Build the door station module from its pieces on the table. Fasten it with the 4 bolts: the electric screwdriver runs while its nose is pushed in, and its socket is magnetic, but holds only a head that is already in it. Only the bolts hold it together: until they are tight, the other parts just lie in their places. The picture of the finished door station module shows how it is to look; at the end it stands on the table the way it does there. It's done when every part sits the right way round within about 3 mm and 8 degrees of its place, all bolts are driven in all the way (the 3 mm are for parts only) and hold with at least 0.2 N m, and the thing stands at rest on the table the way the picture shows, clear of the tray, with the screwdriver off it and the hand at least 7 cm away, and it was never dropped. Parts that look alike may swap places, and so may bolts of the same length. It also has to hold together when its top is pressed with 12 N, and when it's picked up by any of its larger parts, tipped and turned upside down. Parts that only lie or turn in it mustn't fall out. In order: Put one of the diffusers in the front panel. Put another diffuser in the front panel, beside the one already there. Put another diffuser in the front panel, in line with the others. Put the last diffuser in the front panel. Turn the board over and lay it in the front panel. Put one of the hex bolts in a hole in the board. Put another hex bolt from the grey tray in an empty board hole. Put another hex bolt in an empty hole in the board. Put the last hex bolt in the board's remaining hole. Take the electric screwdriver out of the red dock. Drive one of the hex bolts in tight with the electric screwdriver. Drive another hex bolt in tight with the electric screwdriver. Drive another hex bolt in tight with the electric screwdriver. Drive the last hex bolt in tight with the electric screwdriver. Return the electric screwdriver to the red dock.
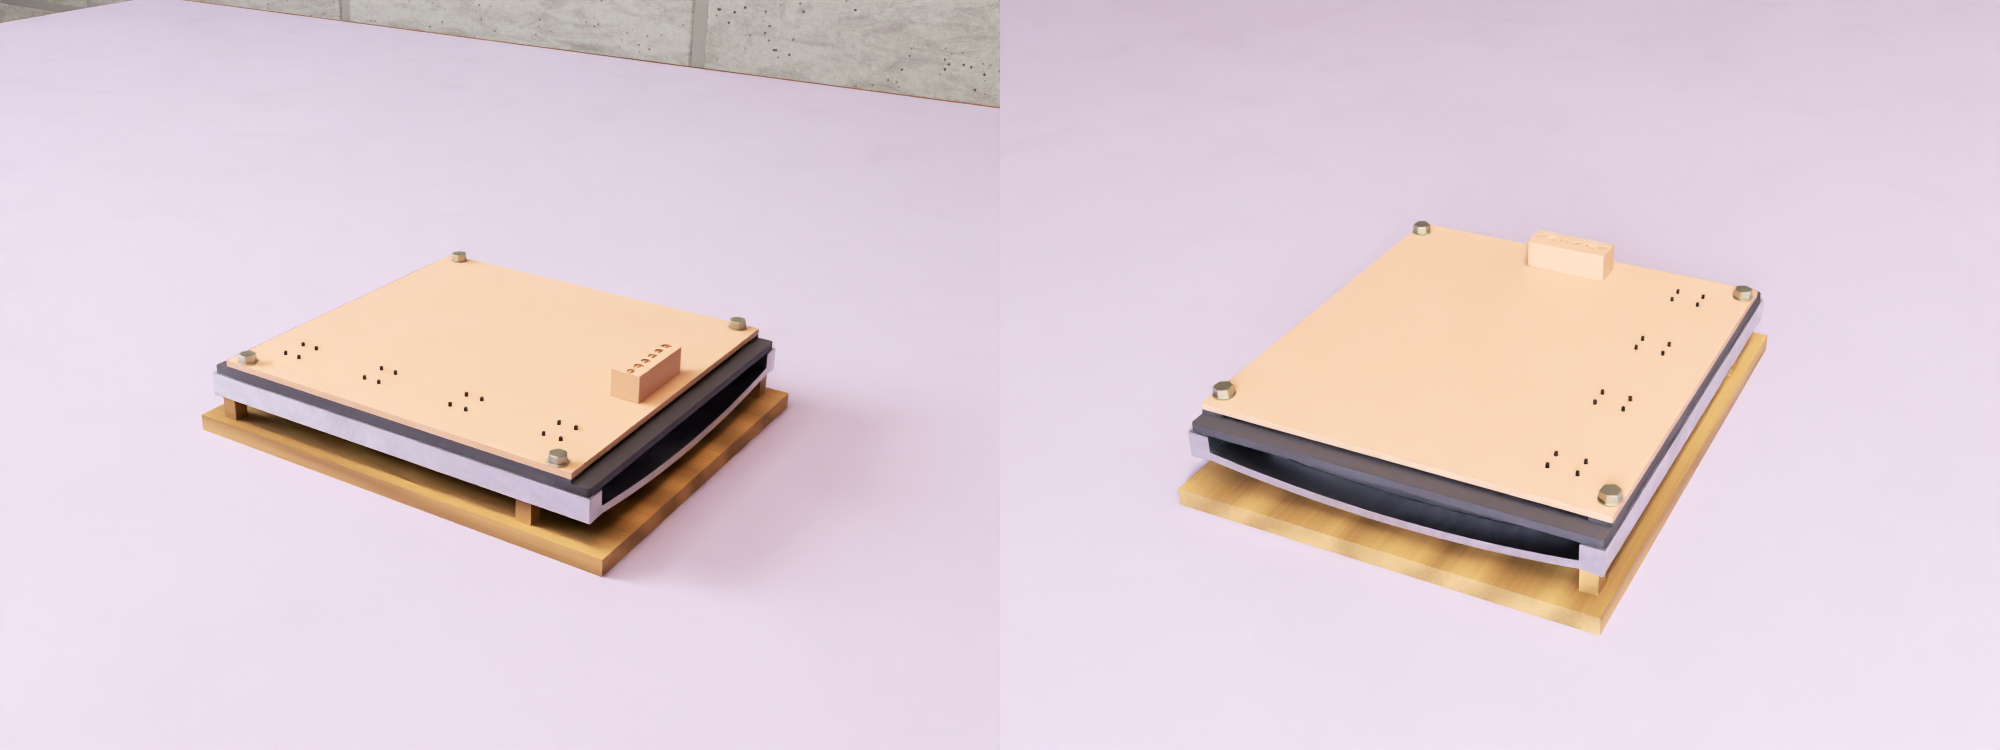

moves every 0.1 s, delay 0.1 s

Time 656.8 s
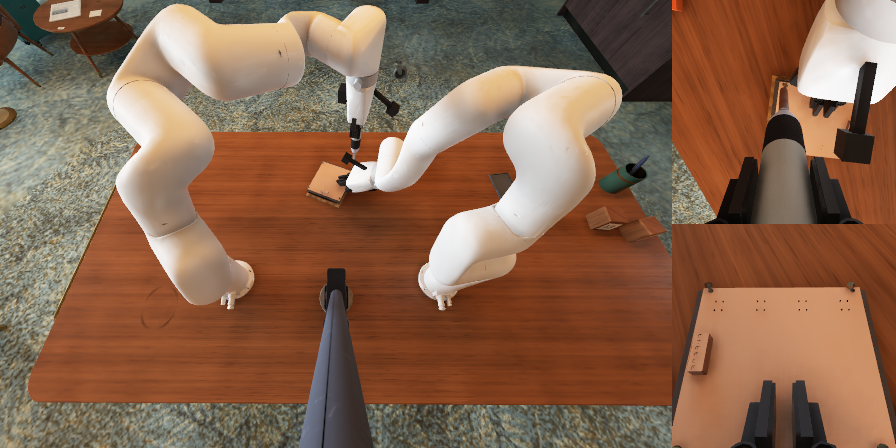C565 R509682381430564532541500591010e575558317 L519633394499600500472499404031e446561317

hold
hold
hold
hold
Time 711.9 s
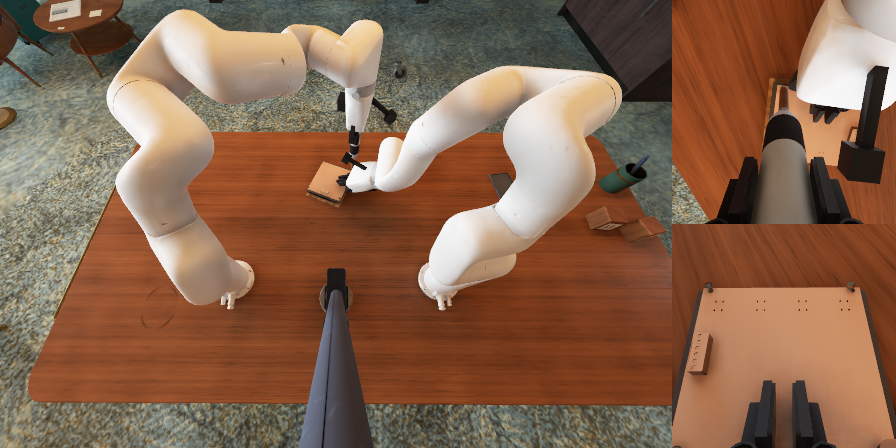C565 R509682382430564532541500591010e575558317 L519639393499600500472499404031e446561317

hold
hold
hold
hold
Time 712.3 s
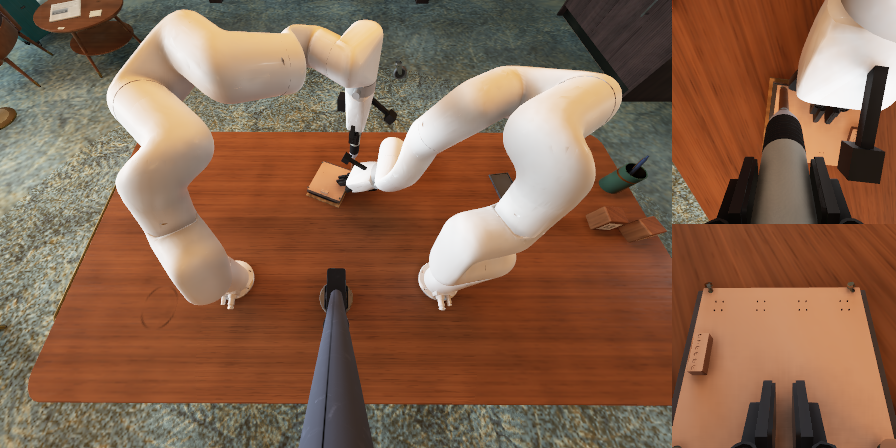C565 R509682382430564532541500591010e575558317 L519639393499600500472499404031e446561317

hold
hold
hold
hold
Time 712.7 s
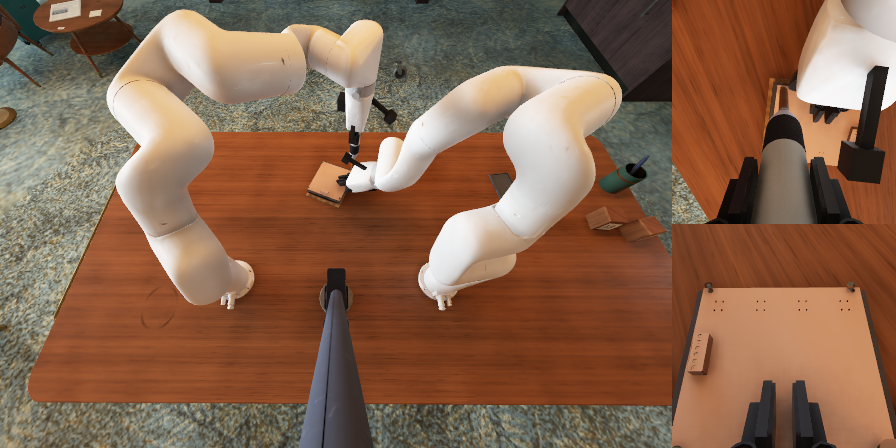C565 R509682382430564532541500591010e575558317 L519639393499600500472499404031e446561317

hold
hold
hold
hold
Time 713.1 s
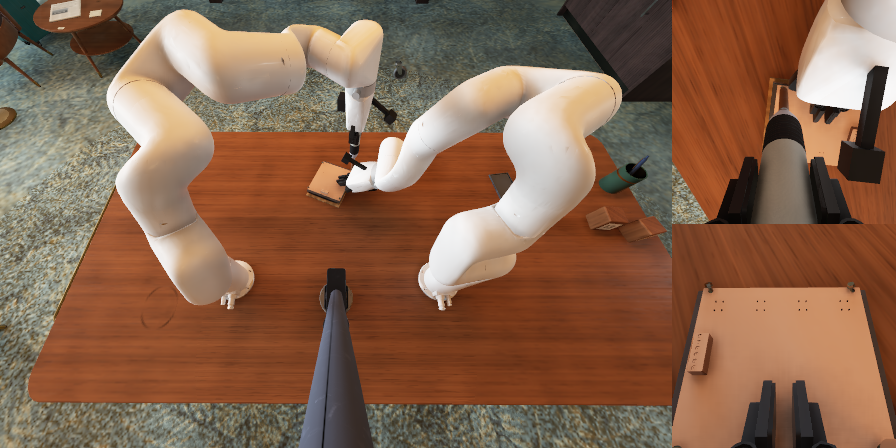C565 R509682382430564532541500591010e575558317 L519639393499600500472499404031e446561317

hold
hold
hold
hold
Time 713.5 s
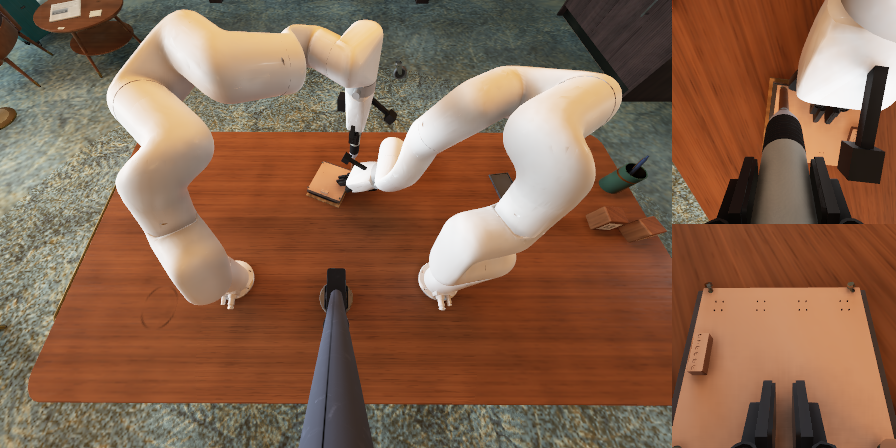C565 R509682382430564532541500591010e575558317 L519639393499600500472499404031e446561317

hold
hold
hold
hold
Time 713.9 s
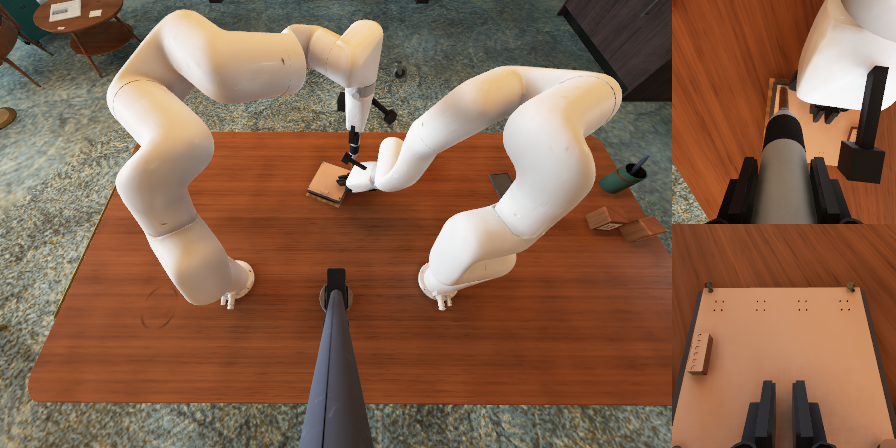C565 R508682382430564532541500591010e575558317 L519639393499600500472499404031e446561317

hold
hold
hold
hold
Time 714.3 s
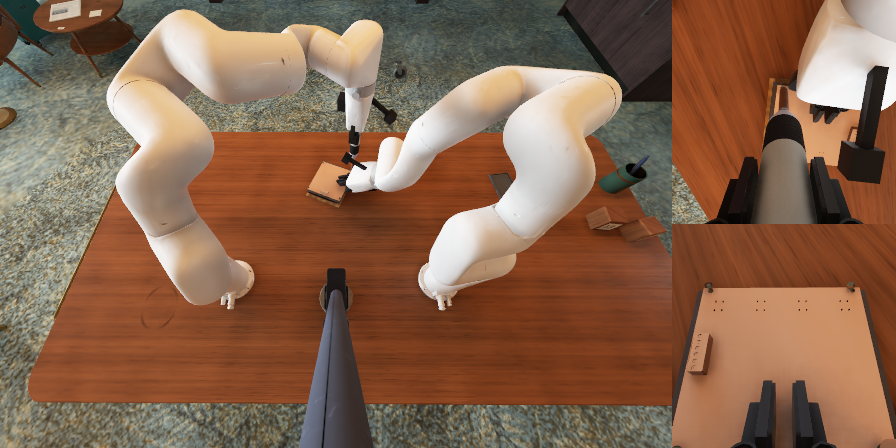C565 R508682382430564532541500591010e575558317 L519639393499600500472499404031e446561317

hold
hold
hold
hold
hold
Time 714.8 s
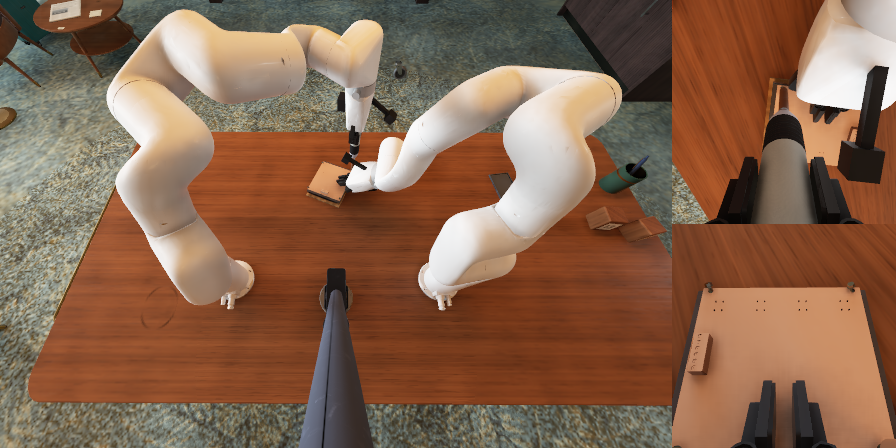C565 R508682382430564532541500591010e575558317 L519639393499600500472499404031e446561317

hold
hold
hold
L500495500
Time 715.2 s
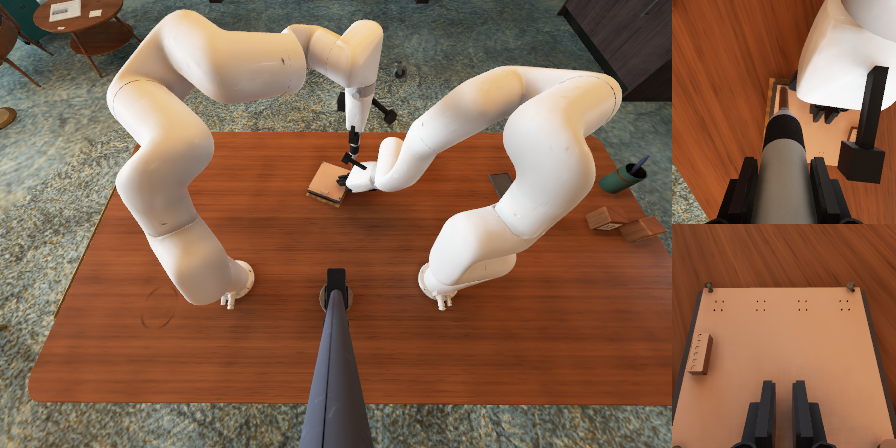C565 R508682382430564532541500591010e575558317 L519639393499600500472499404031e446561317

L501489501
L501485502
L500485501
L500490501
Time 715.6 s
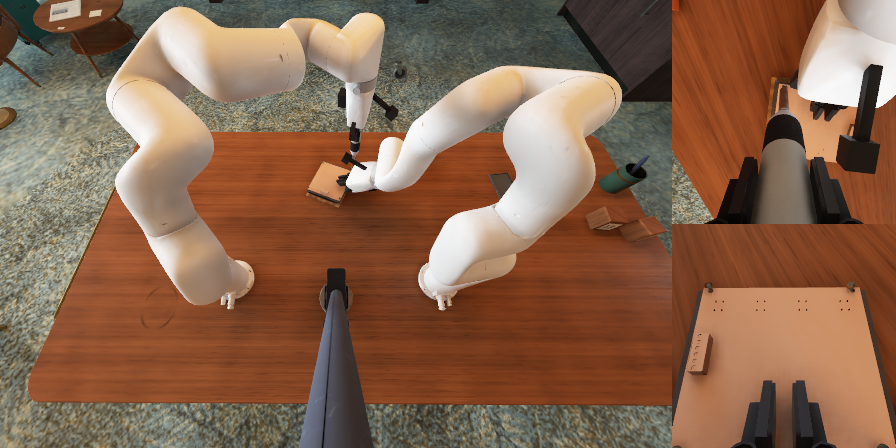C565 R508682382430564532541500591010e575558317 L519635393500600500472500404031e445561317

hold
hold
hold
hold
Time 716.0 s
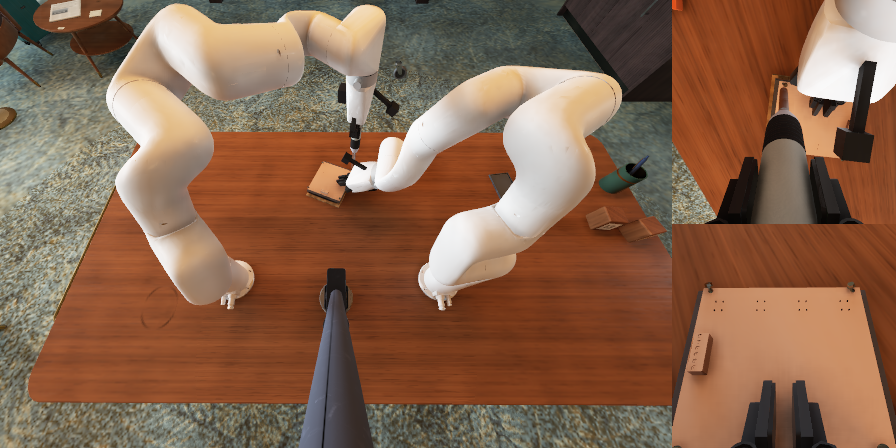C565 R509682382430564532541500591010e575558317 L519633394499600499472499404031e446561317

hold
hold
hold
hold
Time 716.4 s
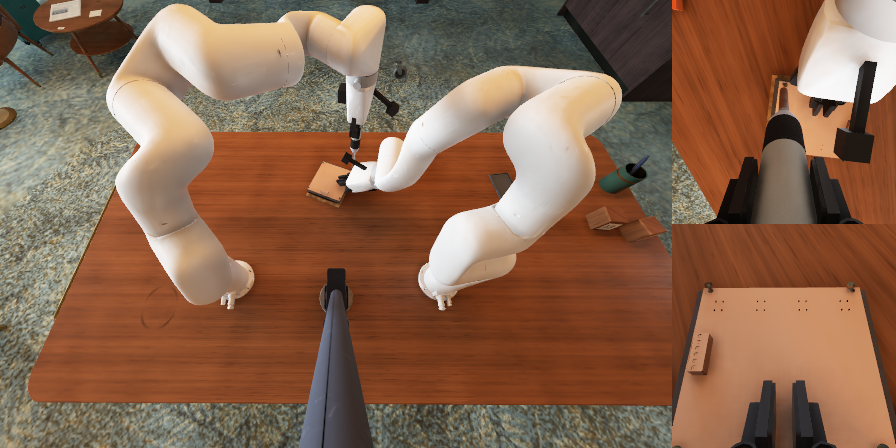C565 R508682382430564532541500591010e575558317 L519633394499600500472499404031e446561317

hold
hold
hold
hold
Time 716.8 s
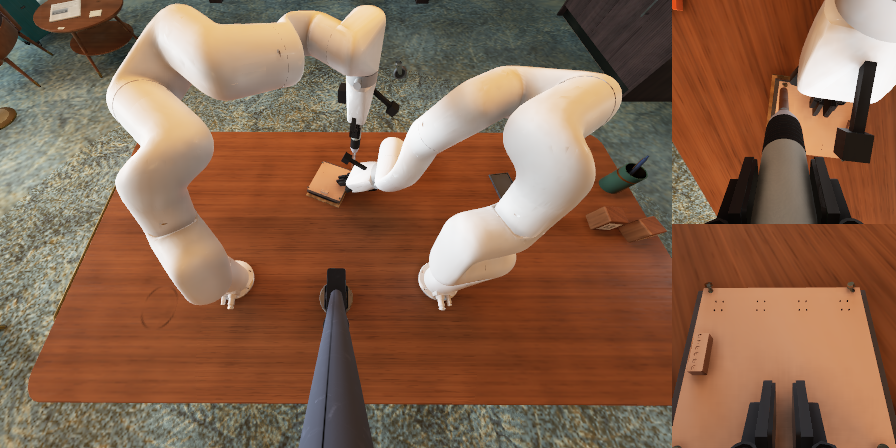C565 R508682382430564532541500591010e575558317 L519633394499600500472499404031e446561317

hold
hold
hold
hold
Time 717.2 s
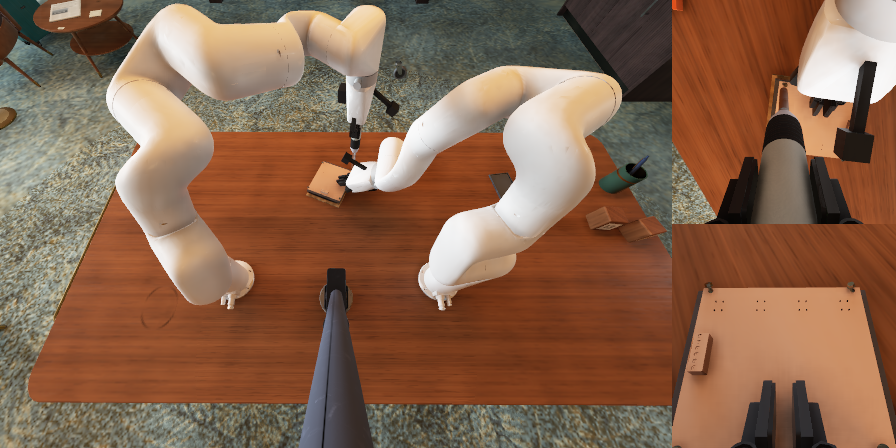C565 R508682382430564532541500591010e575558317 L519633394499600500472499404031e446561317

hold
hold
hold
hold
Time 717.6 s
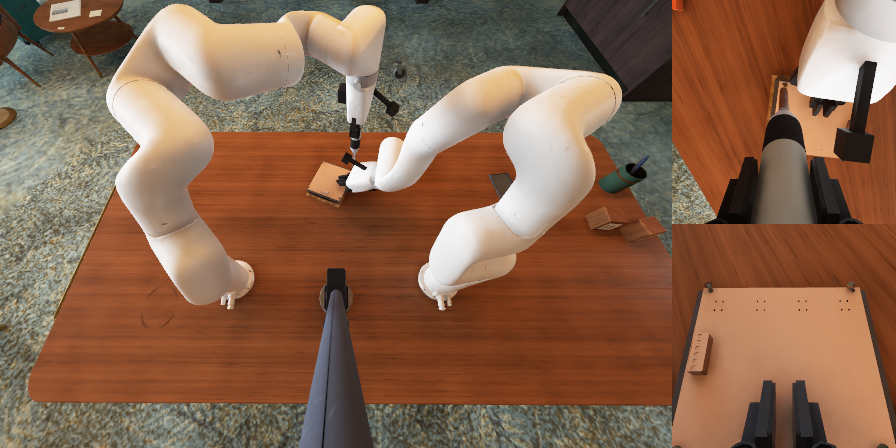C565 R508682382430564532541500591010e575558317 L519633394499600500472499404031e446561317

hold
hold
hold
hold
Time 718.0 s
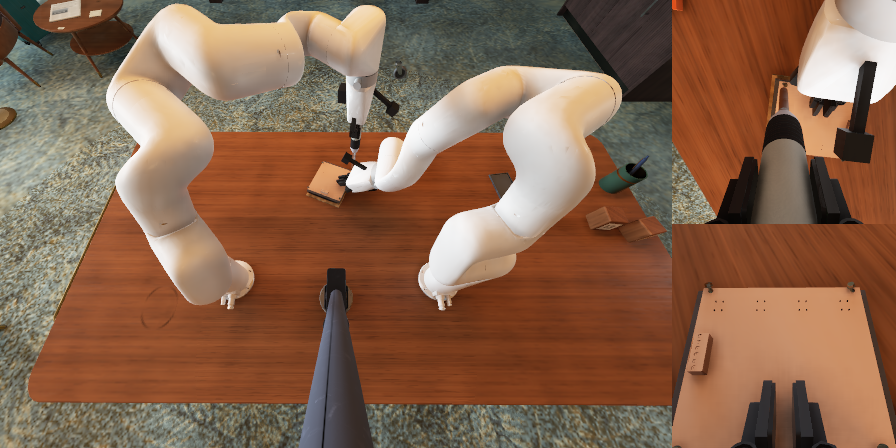C565 R508682382430564532541500591010e575558317 L519633394499600500472499404031e446561317

hold
hold
hold
hold
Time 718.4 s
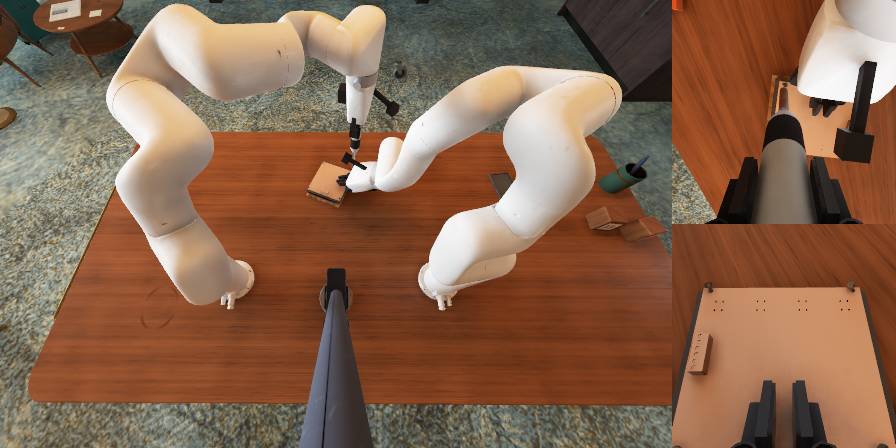C565 R508682382430564532541500591010e575558317 L519633394499600500472499404031e446561317

hold
hold
hold
hold
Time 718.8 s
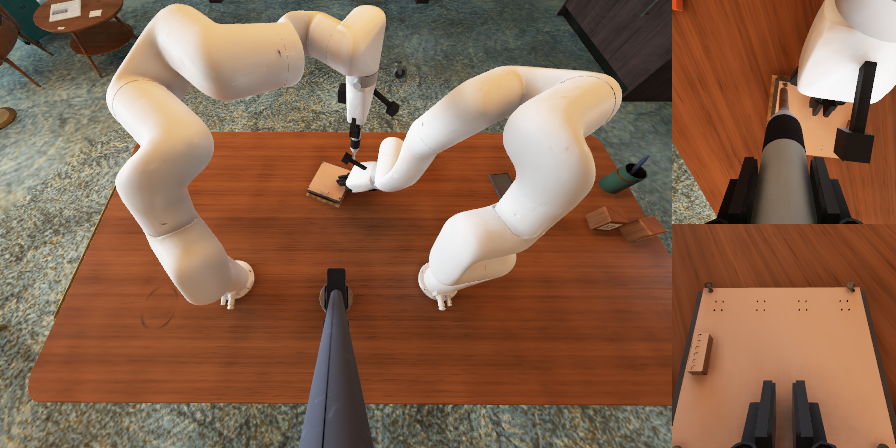C565 R508682382430564532541500591010e575558317 L519633394499600500472499404031e446561317

hold
hold
hold
hold
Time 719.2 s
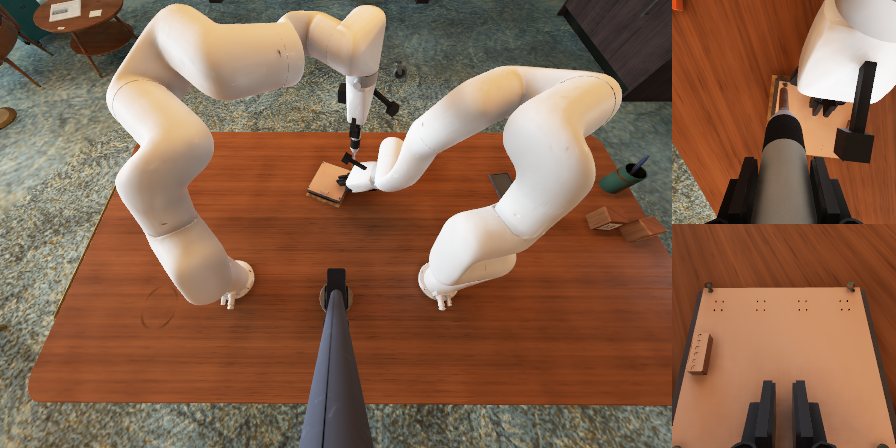C565 R508682382430564532541500591010e575558317 L519633394499600500472499404031e446561317

hold
hold
hold
hold
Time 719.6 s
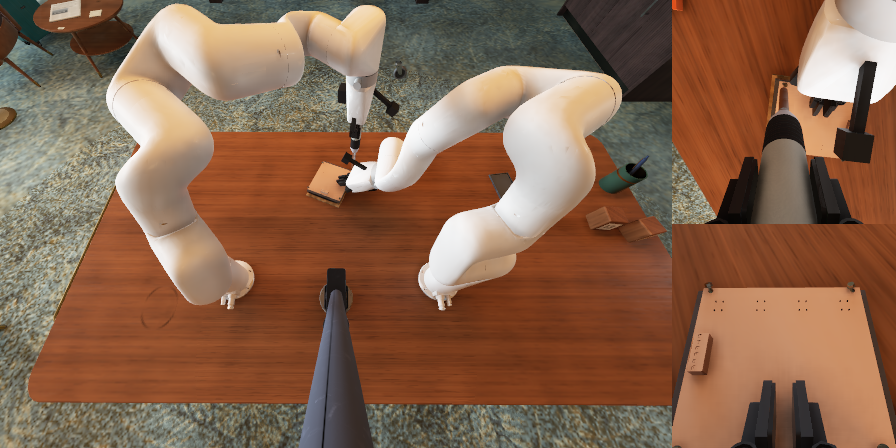C565 R508682382430564532541500591010e575558317 L519633394499600500472499404031e446561317

hold
hold
hold
hold
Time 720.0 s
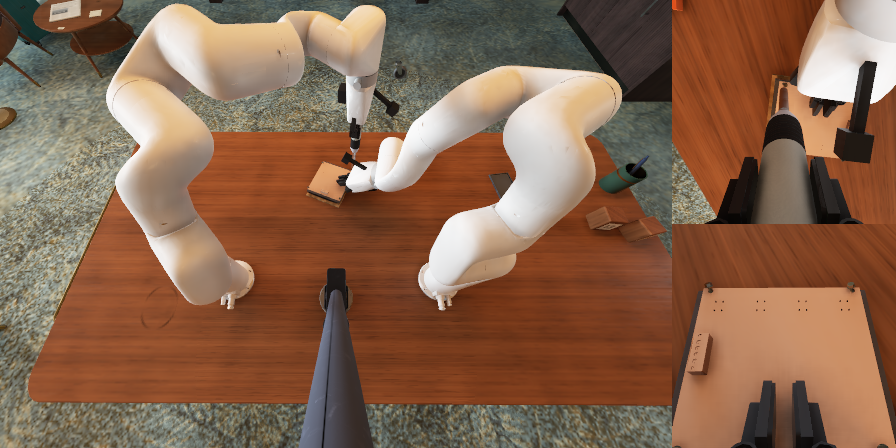C565 R508682382430564532541500591010e575558317 L519633394499600500472499404031e446561317

hold
hold
hold
hold
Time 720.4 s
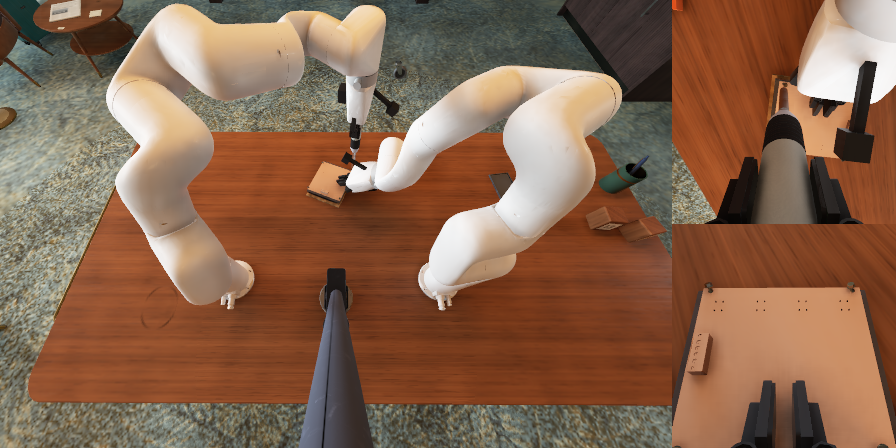C565 R508682382430564532541500591010e575558317 L519633394499600500472499404031e446561317

hold
hold
hold
hold
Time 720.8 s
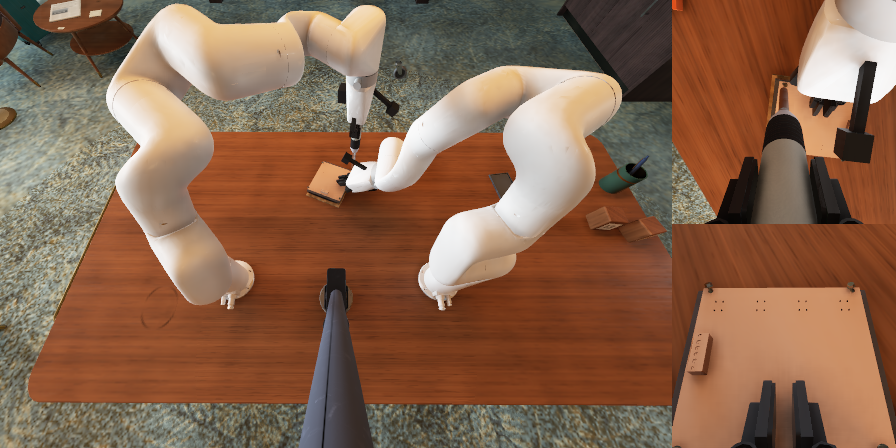C565 R508682382430564532541500591010e575558317 L519633394499600500472499404031e446561317

hold
hold
hold
hold
